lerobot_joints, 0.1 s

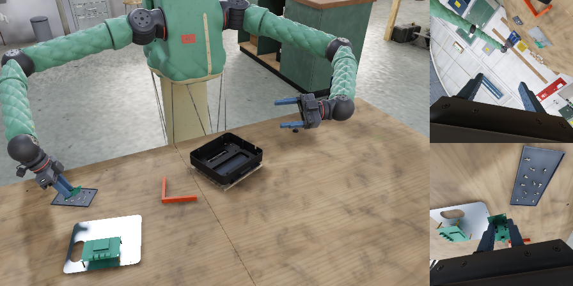R joints 48 83 -58 89 -72 72 100, 680 -691 119, 10 39 -92, -98 19 -3, 27. L joints 77 37 -82 80 -10 63 118, 859 28 340, -26 -97 -1, 84 -22 -50, 77. Torso joints 675. Camera 1693 -548 913, -76 31 -57, 39 92 -2
{"right_j1.pos": 47.6, "right_j2.pos": 82.6, "right_j3.pos": -58.2, "right_j4.pos": 88.7, "right_j5.pos": -71.9, "right_j6.pos": 72.1, "right_j7.pos": 99.8, "right_grip.pos": 25, "left_j1.pos": 76.8, "left_j2.pos": 37.4, "left_j3.pos": -81.5, "left_j4.pos": 80.5, "left_j5.pos": -9.9, "left_j6.pos": 62.7, "left_j7.pos": 118.1, "left_grip.pos": 70, "t1.pos": 675.3}

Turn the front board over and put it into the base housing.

{"right_j1.pos": 51.4, "right_j2.pos": 81.8, "right_j3.pos": -61.9, "right_j4.pos": 91.0, "right_j5.pos": -66.7, "right_j6.pos": 69.6, "right_j7.pos": 98.8, "right_grip.pos": 16, "left_j1.pos": 77.0, "left_j2.pos": 37.4, "left_j3.pos": -81.5, "left_j4.pos": 80.6, "left_j5.pos": -9.9, "left_j6.pos": 62.6, "left_j7.pos": 118.3, "left_grip.pos": 70, "t1.pos": 671.9}
